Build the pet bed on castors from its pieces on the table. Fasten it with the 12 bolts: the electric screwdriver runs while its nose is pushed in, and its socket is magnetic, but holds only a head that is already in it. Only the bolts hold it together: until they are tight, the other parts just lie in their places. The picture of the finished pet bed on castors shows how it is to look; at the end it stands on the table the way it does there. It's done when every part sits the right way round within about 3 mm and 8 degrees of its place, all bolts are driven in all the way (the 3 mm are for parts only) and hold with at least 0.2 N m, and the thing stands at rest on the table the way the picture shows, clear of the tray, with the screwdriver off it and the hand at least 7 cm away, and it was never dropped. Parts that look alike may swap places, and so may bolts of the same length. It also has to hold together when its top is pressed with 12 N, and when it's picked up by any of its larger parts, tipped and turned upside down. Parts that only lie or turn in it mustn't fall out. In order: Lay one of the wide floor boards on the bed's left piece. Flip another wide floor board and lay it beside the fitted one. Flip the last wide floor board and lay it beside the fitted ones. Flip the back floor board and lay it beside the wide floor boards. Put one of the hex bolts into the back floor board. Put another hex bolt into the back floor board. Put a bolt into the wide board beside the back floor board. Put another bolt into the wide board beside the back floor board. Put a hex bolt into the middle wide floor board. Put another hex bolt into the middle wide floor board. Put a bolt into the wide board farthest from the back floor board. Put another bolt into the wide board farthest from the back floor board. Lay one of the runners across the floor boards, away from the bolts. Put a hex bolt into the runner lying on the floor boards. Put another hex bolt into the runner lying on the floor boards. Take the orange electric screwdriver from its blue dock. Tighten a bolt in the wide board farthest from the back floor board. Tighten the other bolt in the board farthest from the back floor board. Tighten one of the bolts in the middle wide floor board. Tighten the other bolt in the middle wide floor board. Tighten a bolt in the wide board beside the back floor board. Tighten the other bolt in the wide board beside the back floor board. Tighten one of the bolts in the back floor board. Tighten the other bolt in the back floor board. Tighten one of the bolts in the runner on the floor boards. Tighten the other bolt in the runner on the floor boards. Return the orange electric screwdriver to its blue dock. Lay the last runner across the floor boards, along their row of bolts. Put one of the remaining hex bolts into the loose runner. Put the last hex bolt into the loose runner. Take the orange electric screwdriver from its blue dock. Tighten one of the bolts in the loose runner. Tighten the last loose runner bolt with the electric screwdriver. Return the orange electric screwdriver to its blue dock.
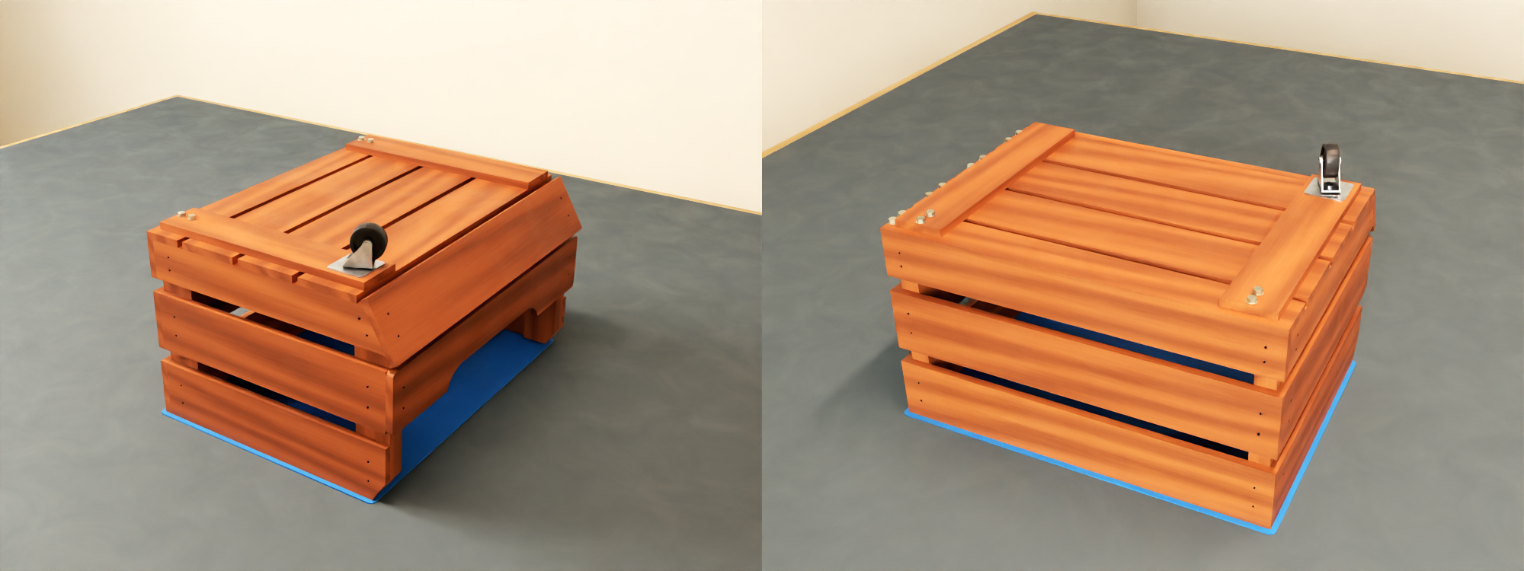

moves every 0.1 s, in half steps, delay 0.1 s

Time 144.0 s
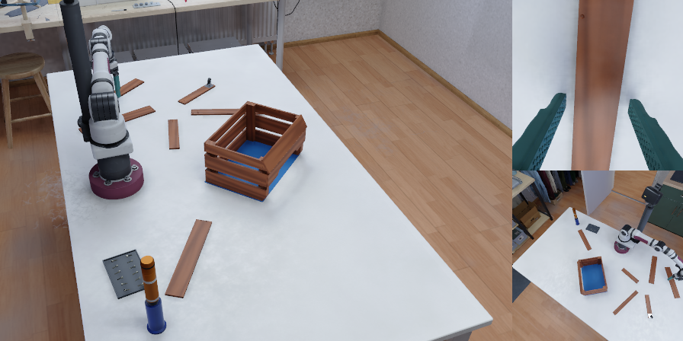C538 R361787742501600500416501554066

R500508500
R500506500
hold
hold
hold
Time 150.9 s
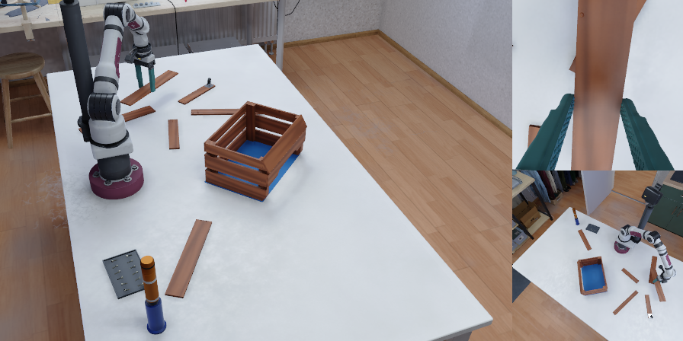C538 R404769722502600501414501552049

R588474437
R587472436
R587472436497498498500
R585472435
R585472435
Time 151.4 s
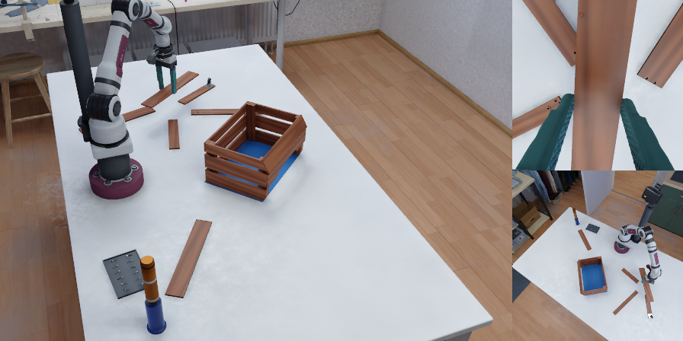C538 R428761705502600500414502551049

R582474435497500498500
R584474434
R581476431
R580476428497498498500
R578478424
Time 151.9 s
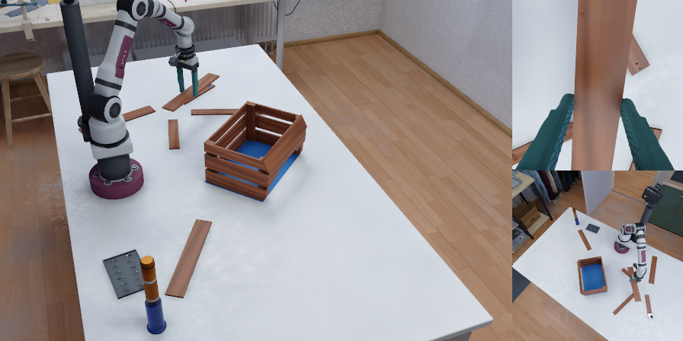C538 R447755690503600500414503551049

R580478423
R580478426498500496500
R578478424
R578476422495500496500
R579476420
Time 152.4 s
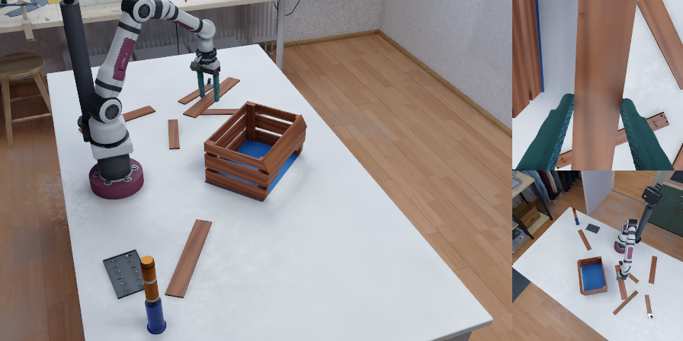C538 R467749671504600499413504550049

R579476420497498498500
R578480422
R578482422
R577484423497500498500
R575484422
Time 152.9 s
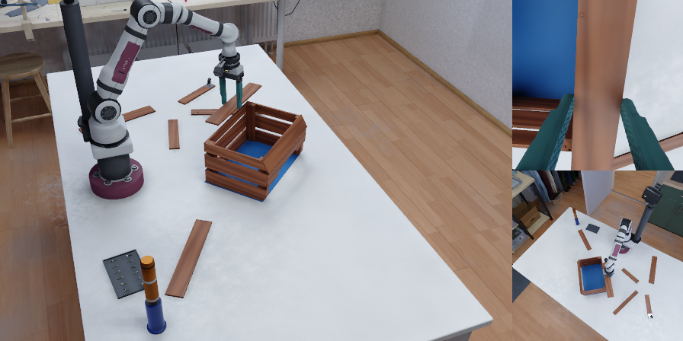C538 R487744651505600498413505549049

R573488418498498496500
R571490414
R570494413497498498500
R570496413
R567500413
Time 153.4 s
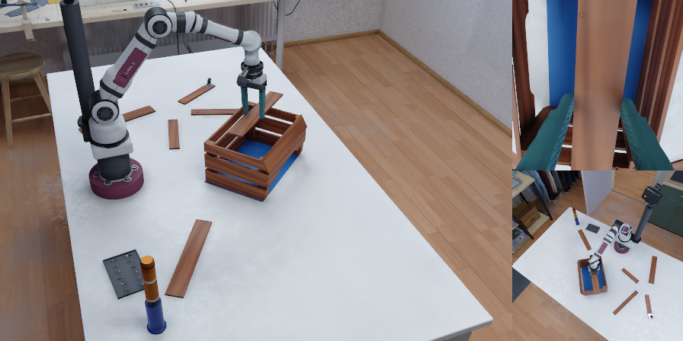C538 R506742631506600498412506547049

R561508421498498496500
R544524438497498495500
R528534458
R513530480
R503520493
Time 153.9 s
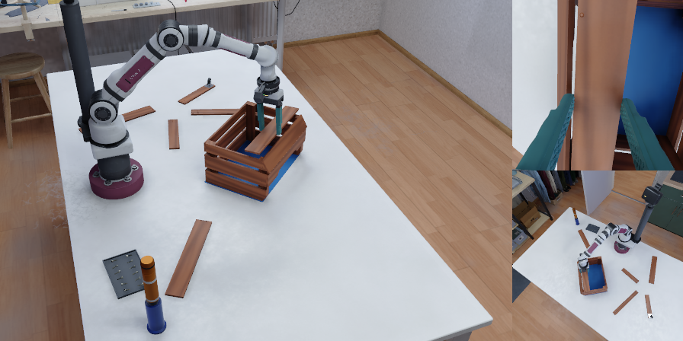C538 R517747615508600496412508547049

hold
R501502498
hold
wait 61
R500502500
hold
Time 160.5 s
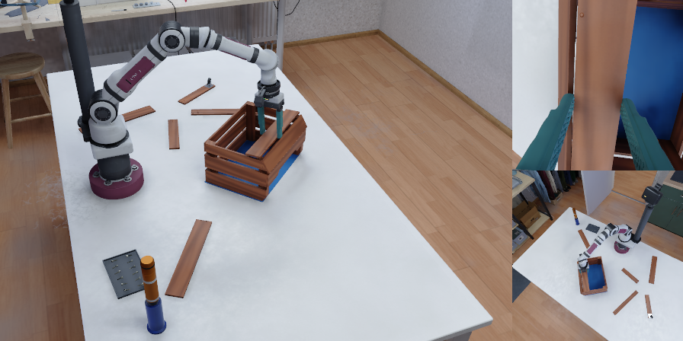C538 R517748615508600496412509547049

R500502500
R500502500
R499504502
hold
R500502500
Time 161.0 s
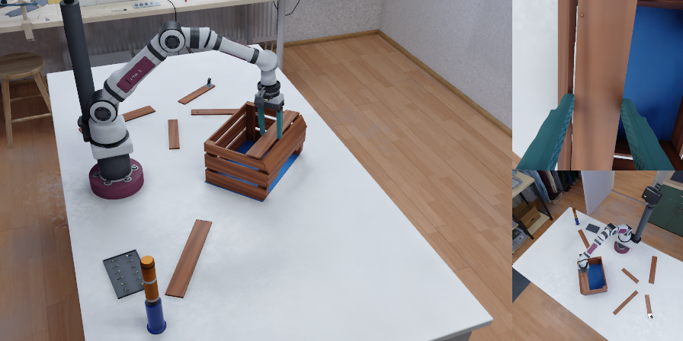C538 R517749615508600496412509547049

hold
R500502500
R500502500
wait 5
R500502500500500500514
R500502500500500500506
R500500500
hold
hold
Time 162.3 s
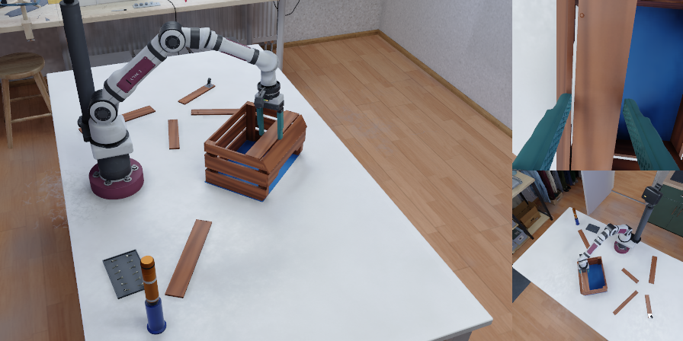C538 R517749615508600496412509547055

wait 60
R500498500
R500488500500502500500
R500478500500508500500
R498478499500518500500
R495486496502528501487
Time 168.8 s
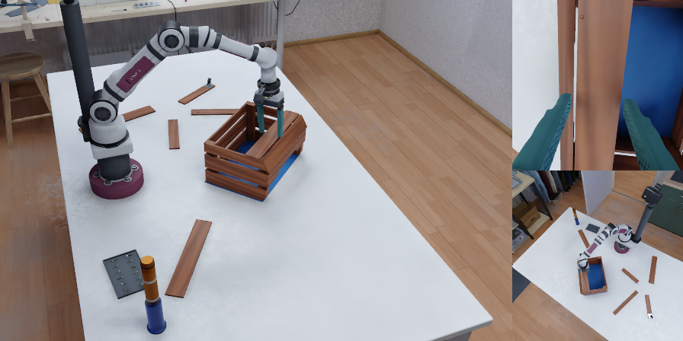C538 R517746615508600496414509550055

R491490493503536500500
R486492489503540500473
R483490486502540501500
R480492484502540501480
R479494481502540501500
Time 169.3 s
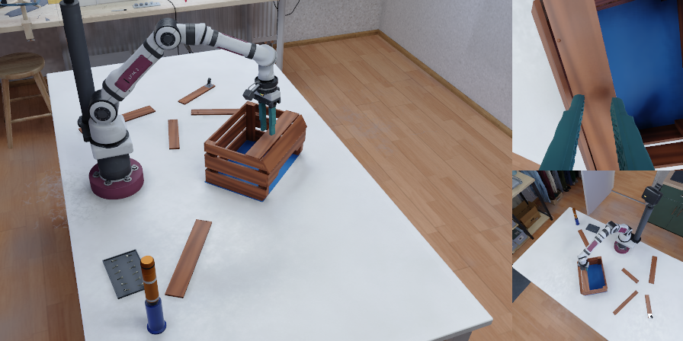C538 R514743612506600495437507578015

R478496480502542501485
R476498478503540502500
R473500476503540502500
R473500476502540501500
R473500476502540501500
